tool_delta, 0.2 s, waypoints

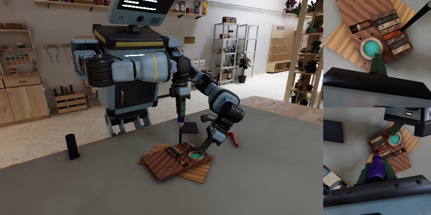R 76 276 759, 2 100 1, 27 0 -96, 34. L 162 429 693, -53 84 6, 12 1 99, 0. Base. Camera 472, -1 31 95, 100 3 0

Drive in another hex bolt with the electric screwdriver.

R500501499500500500486 L495502507499499499501 B500500500
